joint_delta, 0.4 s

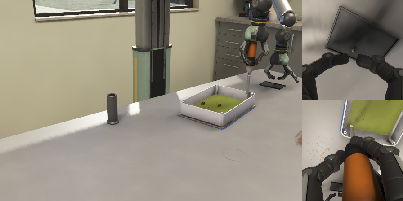R joints 94 -2 -122 73 -61 15 -43, 543 18 211, -5 -1 -100, -86 -50 5, 29, tips 0 -19 144, 23 6 146, 0 28 145, -23 6 146. L joints 62 56 -106 83 -49 -11 146, 451 401 34, 0 0 -100, -86 -50 0, 9, tips 0 14 129, 23 -102 129, 0 -13 131, -23 -101 131. Torso joints 886. Base. Camera 1288 -1117 514, -73 58 -35, 62 78 1

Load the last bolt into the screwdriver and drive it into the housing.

R561511568625449495595485t500524489i500490495m500479492r500492496 L499500500499501500499501t500501500i500501500m500500500r500497498 B500500500
